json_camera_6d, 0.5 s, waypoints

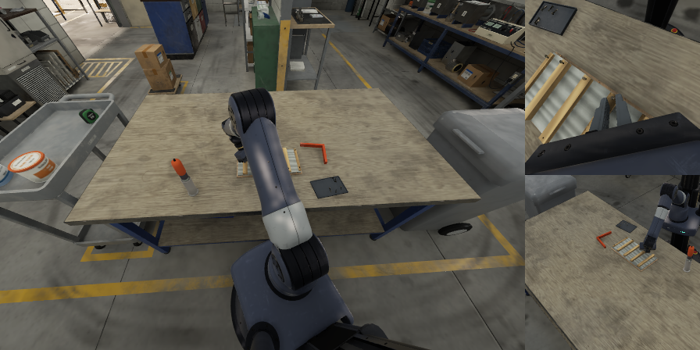R -23 -35 834, 46 75 48, -59 66 -46, 14. Base. Camera 688, 0 -60 -80
{"arm": {"position": [-0.023, -0.035, 0.834], "rotation": [0.659, 0.070, -0.749, -0.593, 0.661, -0.460], "gripper": 0.014}, "base": [0.000, 0.000, 0.000]}

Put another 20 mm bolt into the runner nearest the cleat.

{"arm": {"position": [-0.023, -0.038, 0.831], "rotation": [0.659, 0.067, -0.749, -0.592, 0.660, -0.462], "gripper": 0.014}, "base": [0.000, 0.000, 0.000]}
